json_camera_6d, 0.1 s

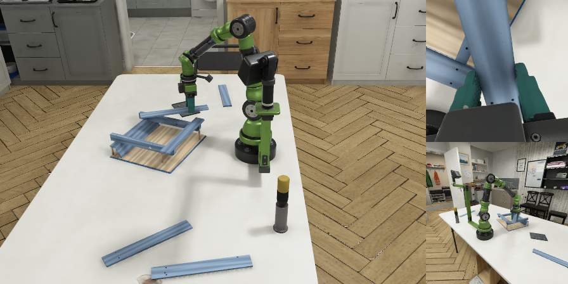R -98 -151 1863, 3 86 52, -22 -50 84, 43. Camera 971, -3 -85 -52
{"arm": {"position": [-0.098, -0.151, 1.863], "rotation": [-0.976, 0.137, -0.171, -0.217, -0.500, 0.839], "gripper": 0.043}}

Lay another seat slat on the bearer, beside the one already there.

{"arm": {"position": [-0.111, -0.141, 1.848], "rotation": [-0.894, 0.254, -0.368, -0.446, -0.451, 0.773], "gripper": 0.033}}
